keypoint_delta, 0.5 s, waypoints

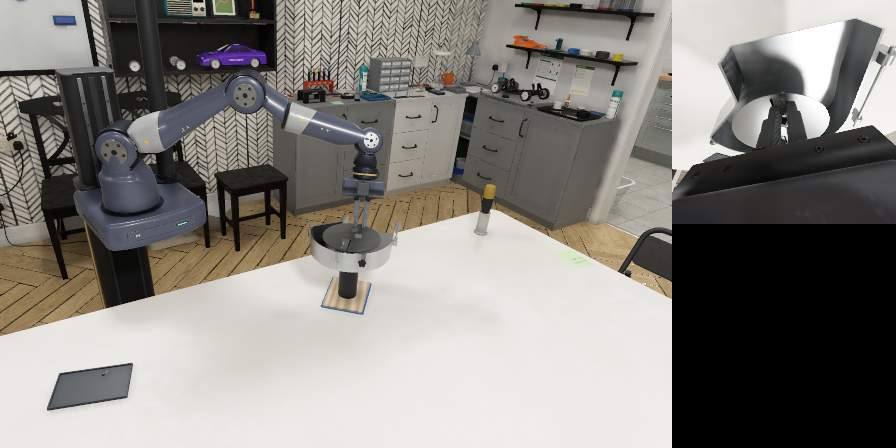R 96 569 1102, -4 94 -34, 99 1 -11, 11. Base. Camera 776, 2 46 89, 100 -5 0

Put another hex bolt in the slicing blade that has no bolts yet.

R500500499506501500497500501 B500499500
